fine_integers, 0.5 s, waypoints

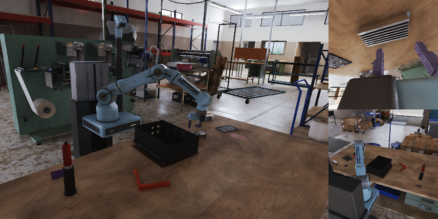R 593 358 80, -17 12 -98, -57 -82 0, 59. Base. Camera 1325 -753 559, -66 70 -28, 72 70 4
59298,35817,7973,-29208,9203,3103,5896,0,0,0

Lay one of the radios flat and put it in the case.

57824,35368,7929,-31190,431,3316,5896,0,0,0
